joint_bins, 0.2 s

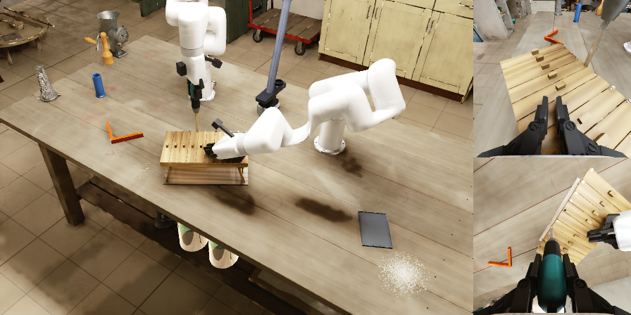R joints 26 -8 10 114 2 74 -120, 412 -70 299, 0 0 -100, 41 91 0, 31. L joints -61 54 81 139 26 15 -104, 485 53 140, 5 -87 -49, -100 -6 0, 12. Camera 1419 793 1126, -63 -42 -65, -56 83 0

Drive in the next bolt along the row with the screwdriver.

128 128 128 125 128 131 128 1 128 128 128 128 128 128 128 35
